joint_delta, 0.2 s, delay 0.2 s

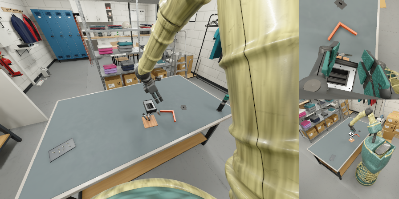R joints 149 -3 16 109 -41 -53 -51, 695 -161 275, 5 -45 -89, -99 -11 0, 52. Torso joints 611. Base. Head -9 38. Camera 135 -14 712, 78 -12 -62, -15 -99 0

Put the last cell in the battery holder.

R473456511490498515526496 B500500500
